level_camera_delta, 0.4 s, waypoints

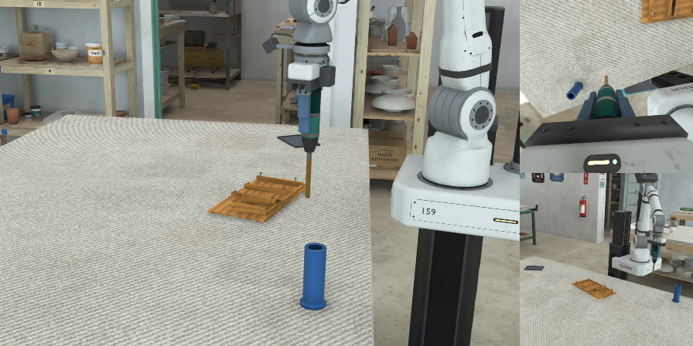R 98 282 1231, 0 100 1, 44 -1 90, 35. Base. Camera 1335, 0 30 95, 100 -1 0

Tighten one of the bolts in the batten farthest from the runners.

R501503507500500500465 B500500500
